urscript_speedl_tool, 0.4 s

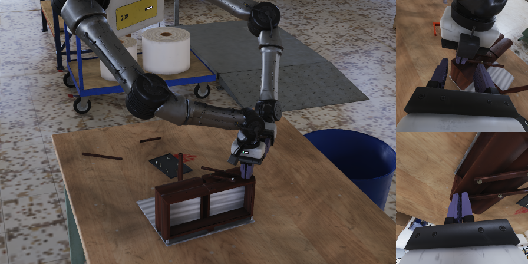R 175 995 1637, 2 100 0, -94 1 34, 5. L 200 950 1705, -32 35 -88, -94 0 34, 54. Base. Camera 1174, 1 46 89, 100 -2 0

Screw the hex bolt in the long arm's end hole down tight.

speedl(in_tool([0.000, -0.011, -0.026, 0.00, 0.00, 0.00]), a=5) # right
rq_move(201) # right
speedl(in_tool([0.009, 0.000, -0.056, 0.00, 0.00, 0.00]), a=5) # left
rq_move(108) # left
set_base([0.000, 0.000, 0.000])
